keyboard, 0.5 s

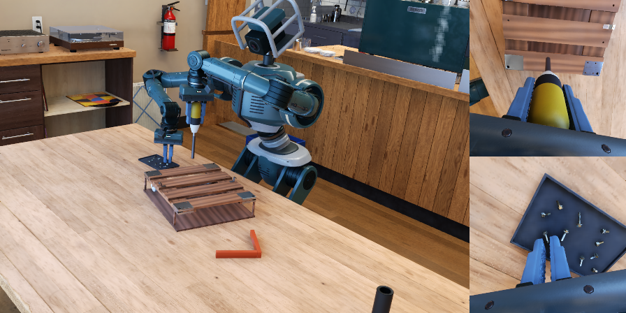R -208 781 1936, -1 100 0, -100 -1 1, 8. L -94 532 1703, -1 100 0, -94 -1 -35, 35. Base. Camera 803, 3 36 93, 100 -8 0

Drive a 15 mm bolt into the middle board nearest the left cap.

R> a1 f8 s1 L> x35
